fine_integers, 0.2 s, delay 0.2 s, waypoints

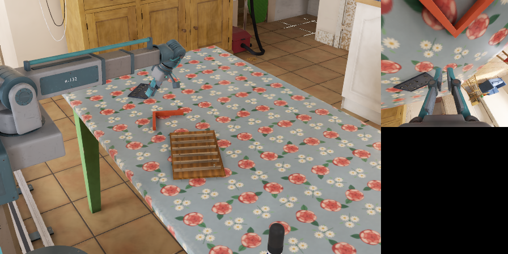R 630 221 79, -37 33 -87, -90 -36 25, 11. Base. Camera -124 -1386 914, 44 75 -50, 86 -52 -2
62986,22111,7905,-24208,17544,7927,1127,0,0,0

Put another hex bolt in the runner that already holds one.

63558,32278,7211,-23441,14506,8992,1127,-4,-54,-1
